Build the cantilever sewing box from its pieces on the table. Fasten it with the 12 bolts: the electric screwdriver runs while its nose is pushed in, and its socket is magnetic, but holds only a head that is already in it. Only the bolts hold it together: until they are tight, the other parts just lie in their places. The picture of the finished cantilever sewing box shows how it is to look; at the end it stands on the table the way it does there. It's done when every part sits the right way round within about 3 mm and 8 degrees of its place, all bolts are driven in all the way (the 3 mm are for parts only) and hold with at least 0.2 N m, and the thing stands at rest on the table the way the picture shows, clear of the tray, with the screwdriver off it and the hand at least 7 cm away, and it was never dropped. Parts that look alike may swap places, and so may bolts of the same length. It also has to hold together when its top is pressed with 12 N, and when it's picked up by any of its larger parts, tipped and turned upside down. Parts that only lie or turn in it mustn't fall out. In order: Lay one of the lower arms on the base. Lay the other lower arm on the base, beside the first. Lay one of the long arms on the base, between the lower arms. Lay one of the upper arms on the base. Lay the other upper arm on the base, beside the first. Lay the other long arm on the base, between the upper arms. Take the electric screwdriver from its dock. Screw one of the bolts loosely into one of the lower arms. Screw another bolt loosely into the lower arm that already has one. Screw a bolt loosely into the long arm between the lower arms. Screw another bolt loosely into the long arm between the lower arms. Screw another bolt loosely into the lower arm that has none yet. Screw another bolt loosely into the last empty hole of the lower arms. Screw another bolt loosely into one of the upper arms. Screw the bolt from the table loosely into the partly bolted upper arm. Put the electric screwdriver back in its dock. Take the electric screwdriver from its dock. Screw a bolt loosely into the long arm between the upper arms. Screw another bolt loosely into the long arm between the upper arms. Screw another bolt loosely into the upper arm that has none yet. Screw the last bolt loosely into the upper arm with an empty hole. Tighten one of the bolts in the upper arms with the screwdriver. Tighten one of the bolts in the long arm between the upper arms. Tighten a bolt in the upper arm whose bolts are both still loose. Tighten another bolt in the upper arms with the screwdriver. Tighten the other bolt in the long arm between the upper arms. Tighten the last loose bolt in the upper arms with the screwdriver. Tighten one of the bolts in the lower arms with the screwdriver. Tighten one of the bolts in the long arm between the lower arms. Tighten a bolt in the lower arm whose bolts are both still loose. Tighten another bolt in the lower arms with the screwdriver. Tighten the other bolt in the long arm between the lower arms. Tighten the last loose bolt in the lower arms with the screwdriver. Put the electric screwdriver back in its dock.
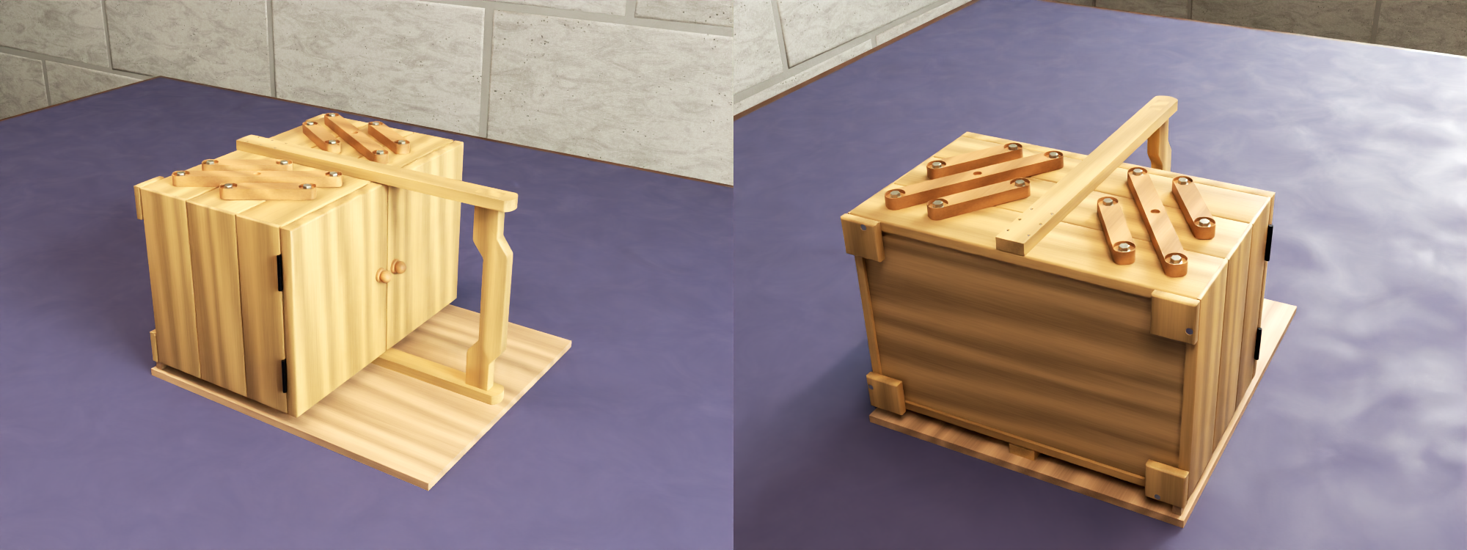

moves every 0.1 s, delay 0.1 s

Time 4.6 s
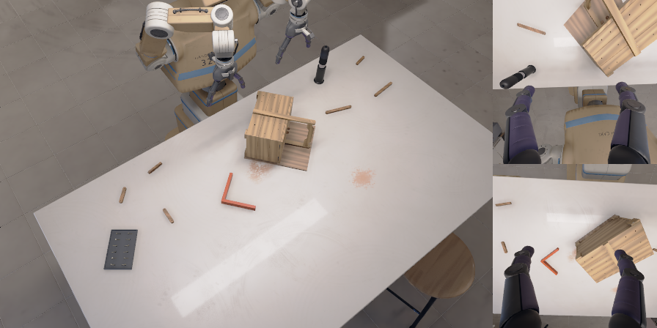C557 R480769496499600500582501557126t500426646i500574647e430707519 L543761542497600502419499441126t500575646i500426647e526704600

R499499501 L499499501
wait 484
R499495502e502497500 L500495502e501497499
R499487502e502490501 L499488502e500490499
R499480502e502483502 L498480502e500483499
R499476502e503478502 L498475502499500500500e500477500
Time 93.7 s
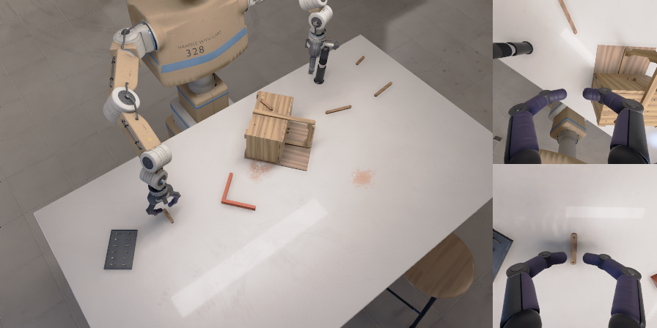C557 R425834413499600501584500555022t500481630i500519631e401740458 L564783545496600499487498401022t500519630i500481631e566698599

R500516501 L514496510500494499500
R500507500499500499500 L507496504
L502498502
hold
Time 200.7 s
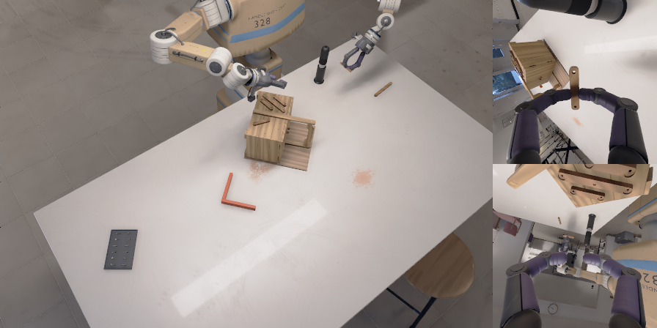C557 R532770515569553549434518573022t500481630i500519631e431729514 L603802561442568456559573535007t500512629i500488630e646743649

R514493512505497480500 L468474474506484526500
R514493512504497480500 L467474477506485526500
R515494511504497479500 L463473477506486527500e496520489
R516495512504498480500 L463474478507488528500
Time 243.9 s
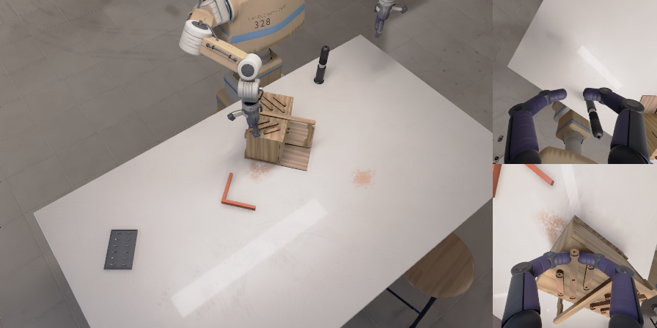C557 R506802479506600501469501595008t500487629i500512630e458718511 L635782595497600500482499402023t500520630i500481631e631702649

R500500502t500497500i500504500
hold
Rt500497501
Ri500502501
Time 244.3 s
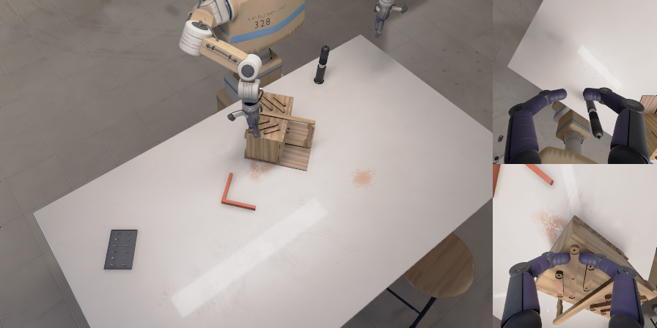C557 R507803480506600501469501595014t500484629i500515630e458718511 L635782595497600500482499402023t500520630i500481631e631702649

R499498501
hold
R497497500
R495497499
R492498498
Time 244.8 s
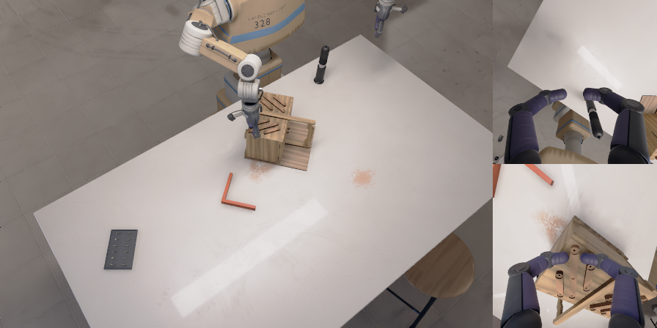C557 R506802479506600501469501595016t500483630i500516631e457718511 L635782595497600500482499402023t500520630i500481631e631702649

R489498498
R488498497
R488499497t500503500i500498500
R491499498t500506500i500495500
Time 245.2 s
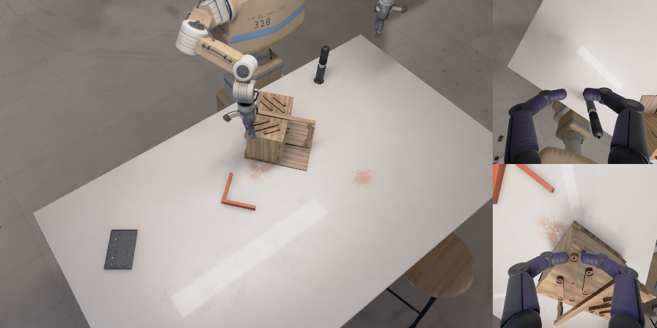C557 R502802478506600501469501595016t500483630i500516631e454718511 L635782595497600500482499402023t500520630i500481631e631702649

R495499500
R499499501t500504500i500495500
R501499501t500501499i500497498
R503498502t500504497i500493496
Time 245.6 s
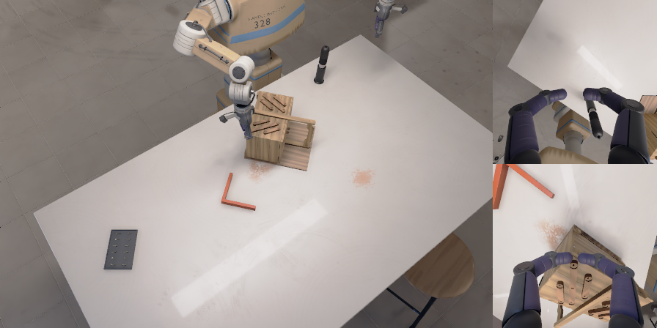C557 R500802477506600501469501595006t500489630i500511631e453718511 L635782595497600500482499402023t500520630i500481631e631702649

R504498503t500507495i500488493
R504499503i500490495
R505499503t500498502i500504503
R505499503t500497503
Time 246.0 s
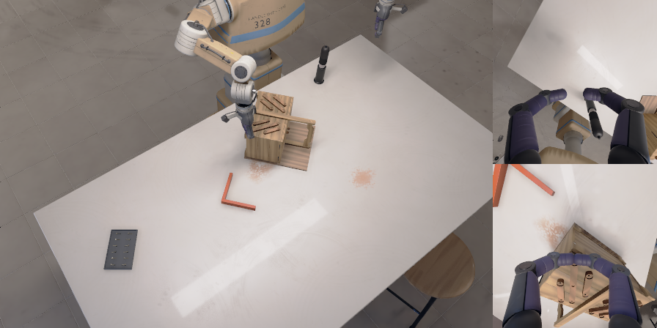C557 R502802478506600501469501595000t500493627i500504627e455718511 L635782595497600500482499402023t500520630i500481631e631702649

R504499503
R503499503
R502498503
R501498502
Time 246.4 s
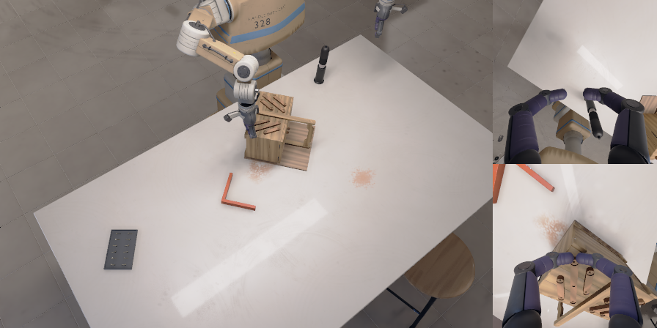C557 R504803478506600501469501595002t500490630i500509630e456718511 L635782595497600500482499402023t500520630i500481631e631702649

hold
hold
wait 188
R499496501
R498491501
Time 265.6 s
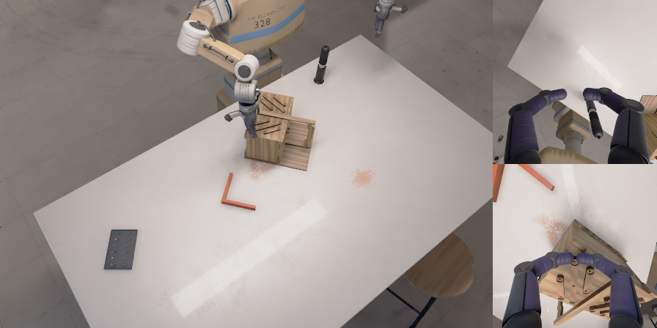C557 R504802478506600501469501595003t500490630i500510630e456718511 L635782595497600500482499402023t500520630i500481631e631702649

R497482503
R497472506500498500500e500484507
R499467516500494501500
R503469529499489503500
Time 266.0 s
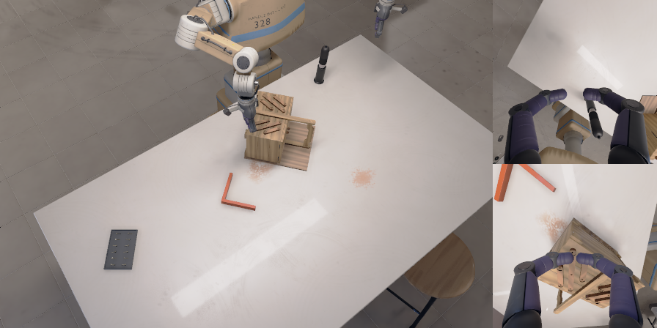C557 R503793480507600501466501594003t500490630i500510630e455714513 L635781595497600500482499402023t500520630i500481631e631701649

R505473536498487503500
R506477536499487503500e504481512
R504482530500489503500
R503489519500493502500e507486510
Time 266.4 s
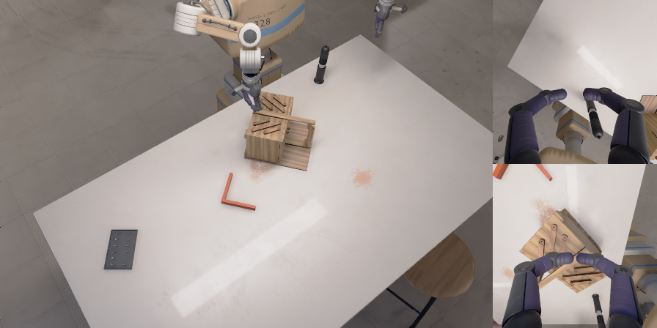C557 R506783494502600499449502586003t500490630i500510630e454705518 L635782595497600500482499402023t500520630i500481631e631701649

R501494511500496501500
R500497505
R499498502
hold
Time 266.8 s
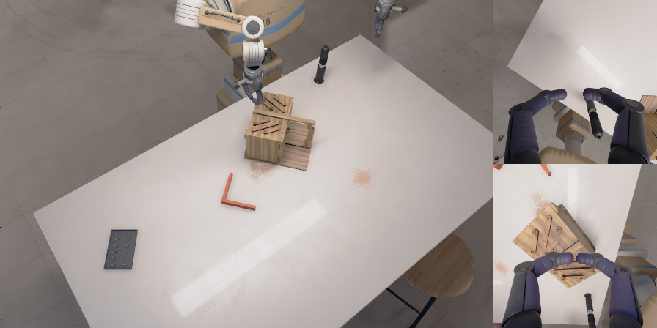C557 R507780498501600499445502583003t500490630i500510630e455701521 L635782595497600500482499402023t500520630i500481631e631702649

hold
hold
R499494500e503503494 L499495501e503500498
R499486500e502503489 L499487501e508499498
R499479500e502495490 L499479501e509495497
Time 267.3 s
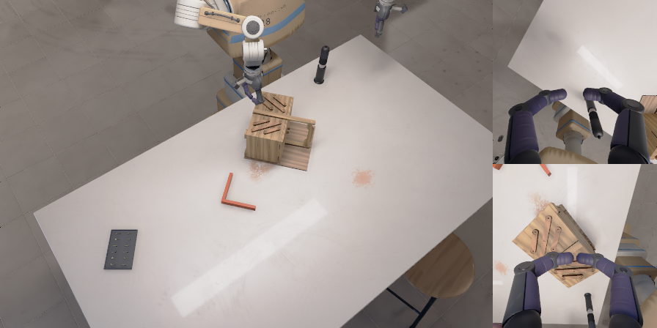C557 R506779498501600499445501584003t500490630i500510630e454702519 L635780595497600500482499402023t500520630i500481631e632701649

R498475501e503483495 L499474502e506485497
R499474502e504476499 L499473502e501478497
R499476502e505476499 L499477501e500477497
R499482501e505482498 L500483500e501482497
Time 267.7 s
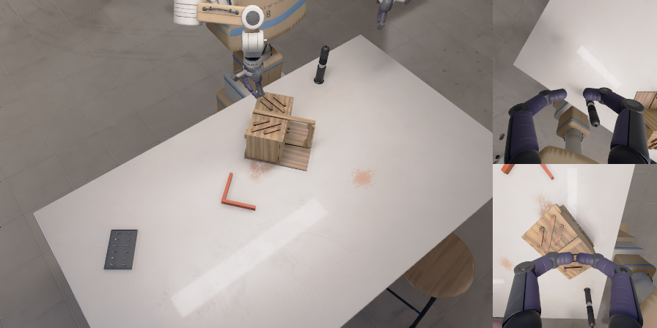C557 R506769498501600499445501584003t500490630i500510630e454696518 L635771595497600499482499402023t500520630i500481631e633696649

R499491500 L500490500
L499496501
hold
R500497502500500500500
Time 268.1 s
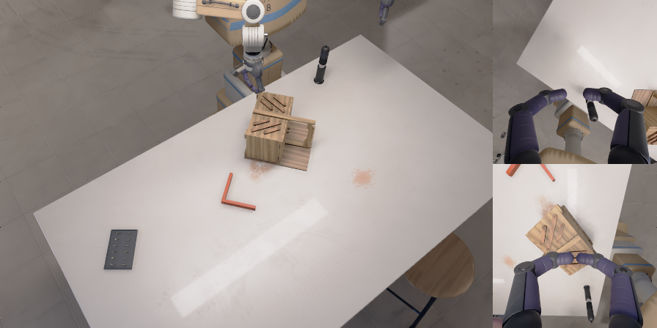C557 R506765498501600499445501584003t500490630i500510630e454691518 L635766595497600500482499402023t500520630i500481631e634691649

R500498502
hold
B500499500
B499494502
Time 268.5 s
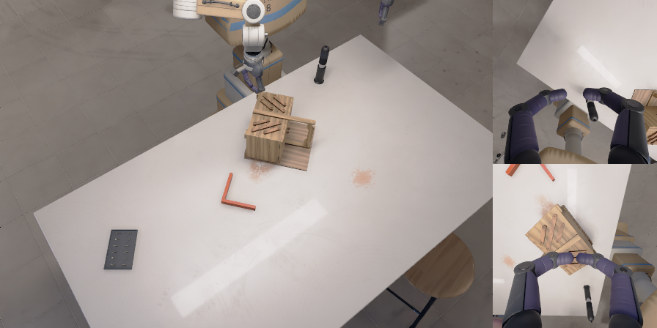C557 R506765498501600499445501583003t500490630i500510630e454691518 L635766595497600500482499402023t500520630i500481631e633691649

B498484506
L497498500 B496473510
B495463514
B495455517
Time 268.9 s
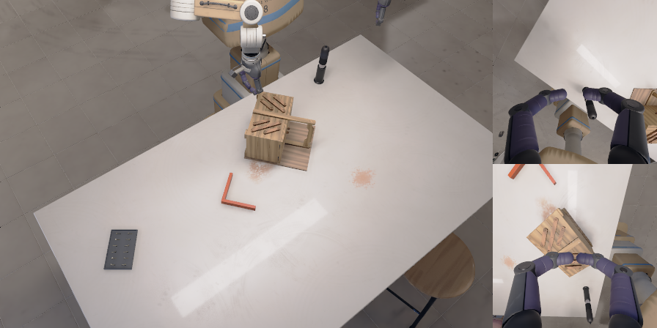C557 R503765495500600499443501582003t500490630i500510630e450691514 L630767594497600500484499401023t500520630i500481631e627691648

B494447520
B493441522
B492440522
B492438523
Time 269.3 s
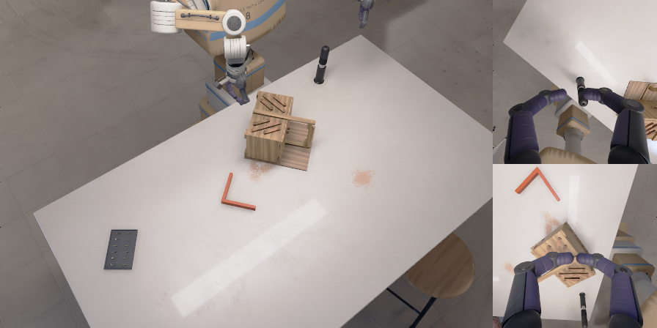C557 R489765481501600499438501579003t500490630i500510630e434691495 L609766589497600499491499400023t500520630i500481631e600691641

B492437523
B493441522
B493445521
B494453517
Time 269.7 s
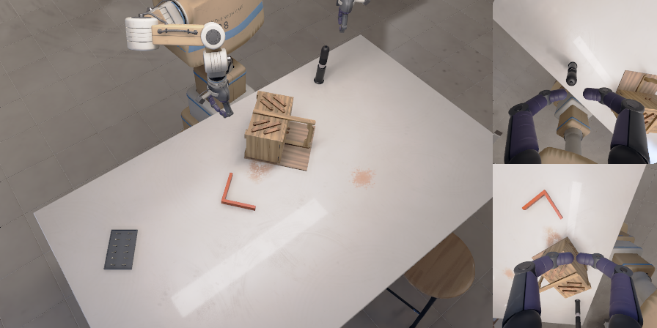C557 R477765468501600499433501575003t500490630i500510630e423691481 L590766583497600499497499400023t500520630i500481631e581691636

B495462514
B496470511
B498482507
B499491503
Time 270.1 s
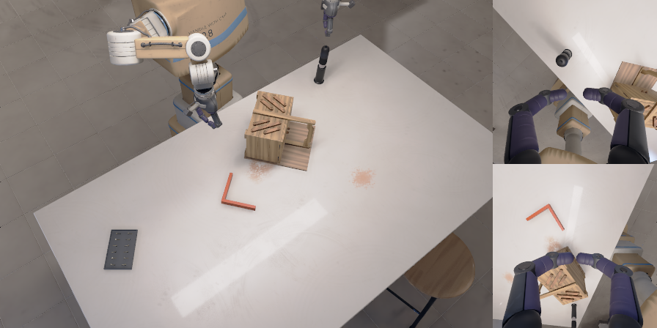C557 R469765458501600500430501572003t500490630i500510630e415691468 L577766578497600499501499400023t500520630i500481631e566691630

B498494502
B495488505
B492478509
B489469512
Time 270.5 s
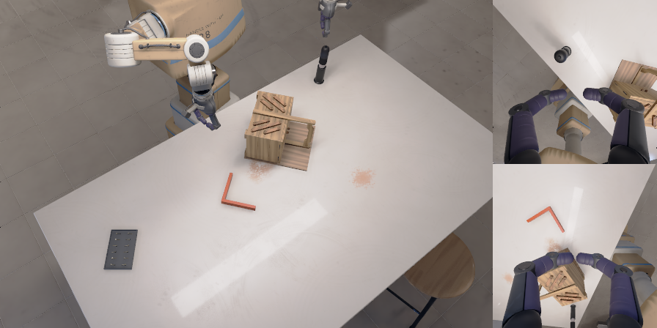C557 R467765456500600499429501570003t500490630i500510630e410691463 L573767577497600499503499400023t500520630i500481631e558691629

B487461515
B485454518
B483449520
B482447521
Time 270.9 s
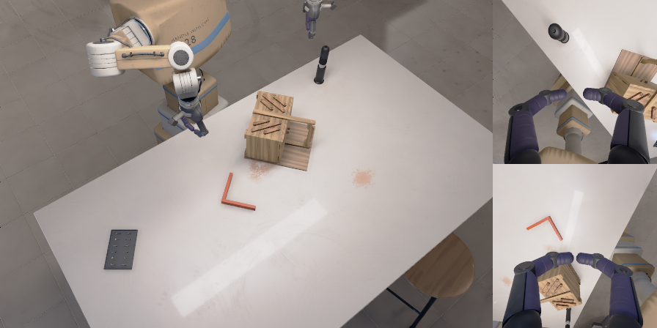C557 R457765448501600499426501567003t500490630i500510630e401691455 L558766574497600499507499400023t500520630i500481631e543691625

B481445522
B481443523
B482446521
B482448520
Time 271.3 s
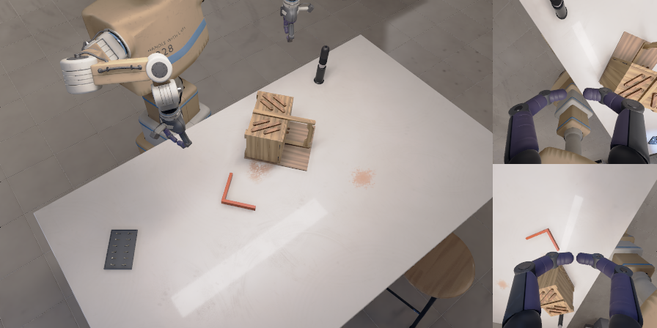C557 R442765435501600499421501562003t500490630i500510630e385691435 L533766568497600499515499401023t500520630i500481631e512691617

B484453518
B487461515
B488467513
R500498502 B491476509
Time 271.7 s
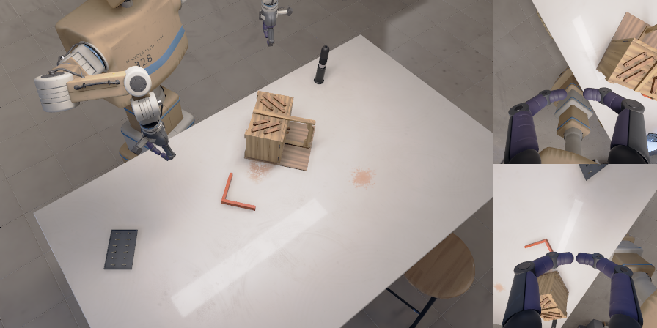C557 R433765425501600500418501558003t500490630i500510630e378691425 L518766562498600499519499402023t500520630i500481631e497691612

B495484506
hold
hold
hold
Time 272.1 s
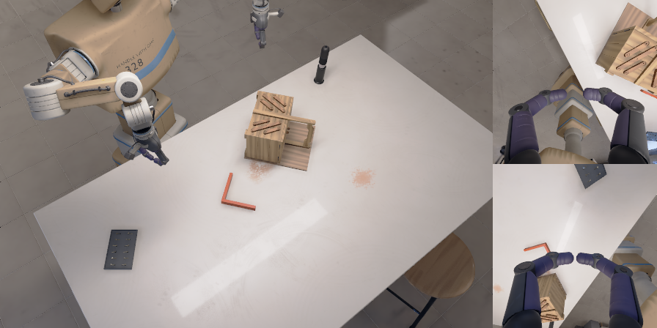C557 R429765421501600500417501556003t500490630i500510630e374691421 L511766560498600499521499402023t500520630i500481631e490691609

hold
hold
hold
hold
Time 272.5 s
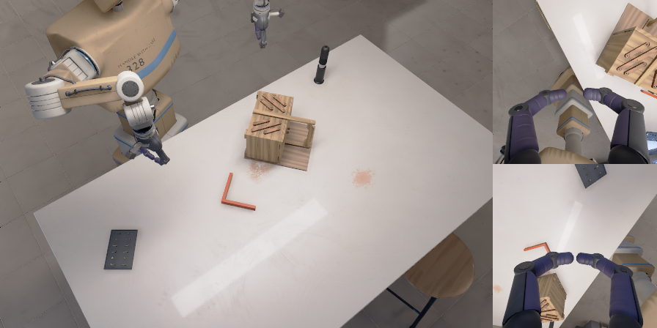C557 R430765421501600500417501556003t500490630i500510630e374691420 L512766560497600499521499402023t500520630i500481631e490691609

hold
hold
hold
hold
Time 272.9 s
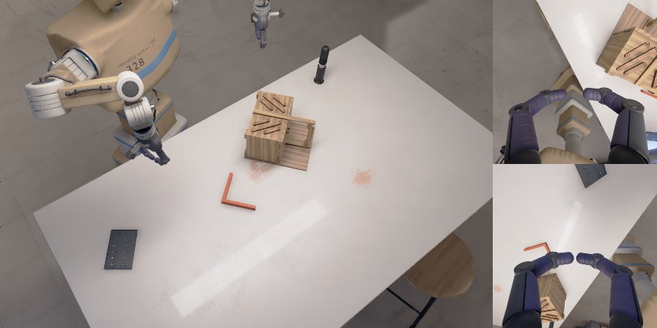C557 R430765422501600500417501556003t500490630i500510630e374691420 L512766560497600499521499402023t500520630i500481631e490691609

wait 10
Lt500502503i500498502
Lt500513512i500487511
Lt500532518i500467517
Lt500544514i500457514
Lt500537506i500462506
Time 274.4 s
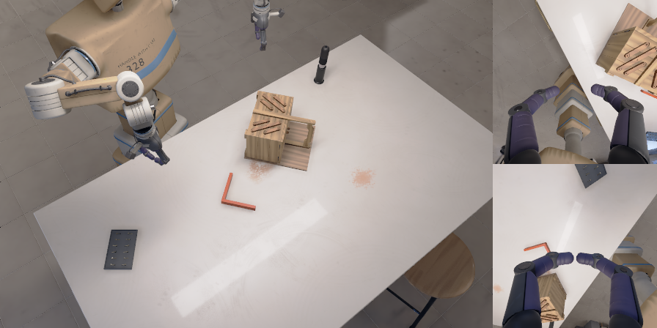C557 R430765421501600500417501556003t500490630i500510630e374691420 L512766560497600499521499402064t500541645i500460645e490691609

Lt500524499i500474499
Lt500512498
hold
Lt500502499
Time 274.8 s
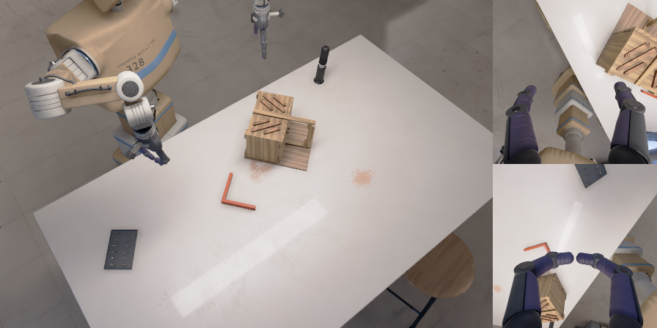C557 R430765421501600500417501556003t500490630i500510630e374691420 L512766560497600499521499402126t500574647i500428647e490691609

hold
Li500499500
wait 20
Rt500497500i500502500 Lt500497500i500504500
R497501500500502500500 L502501501500495499500t500488500i500512500
